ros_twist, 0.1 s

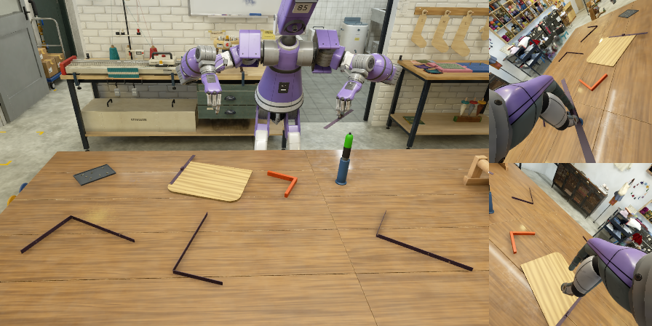R 470 -329 1040, 0 0 -100, 97 26 0, 18, tips 15 24 124, 15 70 125, 7 43 74, -10 40 66. L 463 191 1018, 0 0 -100, -77 64 0, 5, tips 15 -33 124, 16 -60 125, 7 -45 62, -10 -43 56. Base. Camera 1779 -239 1547, -86 2 -50, 1 100 2

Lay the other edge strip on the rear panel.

right_twist: {linear: {x: 0.000, y: 0.000, z: 0.000}, angular: {x: 0.00, y: 0.00, z: 0.00}}
right_gripper: {position: 0.018}
right_thumb: {thumb_x: 0.000, thumb_y: 0.000, thumb_z: 0.000}
right_index: {index_x: 0.000, index_y: 0.000, index_z: 0.000}
right_middle: {middle_x: 0.000, middle_y: 0.000, middle_z: 0.000}
right_ring: {ring_x: 0.000, ring_y: 0.000, ring_z: 0.000}
left_twist: {linear: {x: 0.000, y: 0.000, z: 0.000}, angular: {x: 0.00, y: 0.00, z: 0.00}}
left_gripper: {position: 0.000}
left_thumb: {thumb_x: 0.000, thumb_y: 0.000, thumb_z: 0.000}
left_index: {index_x: 0.000, index_y: 0.000, index_z: 0.000}
left_middle: {middle_x: 0.000, middle_y: 0.000, middle_z: 0.000}
left_ring: {ring_x: 0.000, ring_y: 0.000, ring_z: 0.000}
cmd_vel: {linear: {x: 0.074, y: -0.114}, angular: {z: -0.15}}
